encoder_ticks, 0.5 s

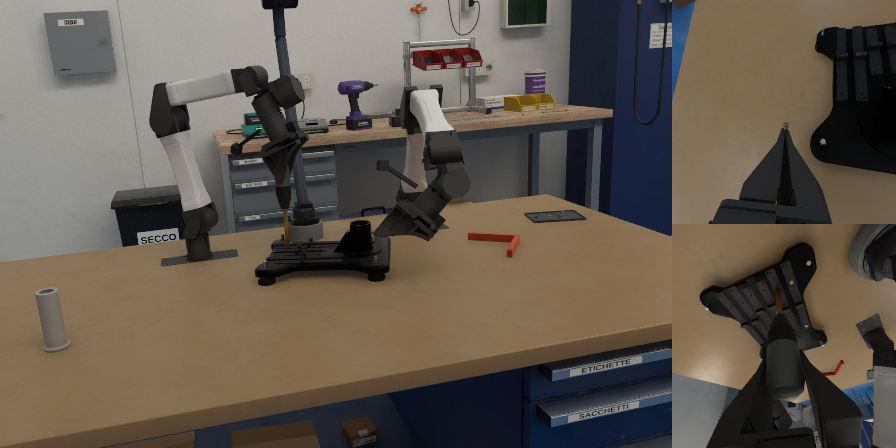R joints 60 -12 95 75 90 0, 189 -81 973, 20 33 -92, -87 50 -1, 37. L joints 10 28 88 50 44 77, 449 77 882, 4 -74 -68, -87 31 -39, 1. Camera 1686 -300 1251, -94 22 -26, 24 97 -6
2729,1909,3124,2896,3077,2046,37,2161,2371,3050,2613,2550,2928,1

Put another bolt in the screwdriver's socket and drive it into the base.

2726,1898,3145,2882,3075,2046,27,2161,2371,3050,2613,2550,2928,0
